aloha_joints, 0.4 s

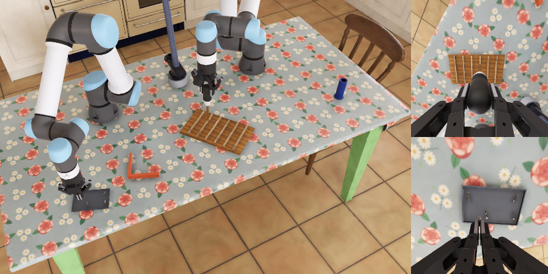R joints -38 17 112 127 91 -22, 554 -642 838, -3 0 -100, 27 96 0, 2. L joints 37 11 86 98 91 -15, 439 -29 1056, 2 0 -100, -79 -62 -1, 36. Camera 1603 -565 2151, -62 28 -73, 42 91 -1
[0.645, 0.190, 1.499, 1.702, 1.580, -0.259, 0.42, -0.663, 0.305, 1.949, 2.224, 1.585, -0.387, 0.02]

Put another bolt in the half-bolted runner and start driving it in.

[0.645, 0.188, 1.498, 1.701, 1.580, -0.259, 0.31, -0.534, 0.201, 1.861, 1.891, 1.621, -0.287, 0.01]
